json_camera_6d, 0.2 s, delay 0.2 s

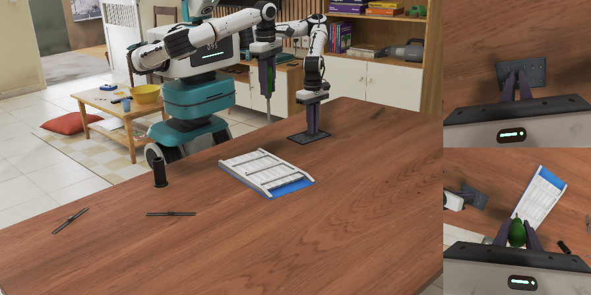R 156 -196 1631, 7 92 39, -61 35 -71, 35. L 356 -70 1887, 8 92 38, -83 27 -49, 11. Base. Camera 722, -7 -92 -39
{"right": {"position": [0.156, -0.196, 1.631], "rotation": [0.786, 0.184, -0.590, -0.613, 0.346, -0.710], "gripper": 0.035}, "left": {"position": [0.356, -0.070, 1.887], "rotation": [0.553, 0.282, -0.784, -0.830, 0.272, -0.487], "gripper": 0.011}, "base": [0.000, 0.000, 0.000]}

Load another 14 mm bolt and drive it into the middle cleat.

{"right": {"position": [0.156, -0.197, 1.631], "rotation": [0.787, 0.184, -0.589, -0.613, 0.346, -0.710], "gripper": 0.000}, "left": {"position": [0.356, -0.057, 1.892], "rotation": [0.541, 0.288, -0.790, -0.838, 0.268, -0.476], "gripper": 0.011}, "base": [0.000, 0.000, 0.000]}
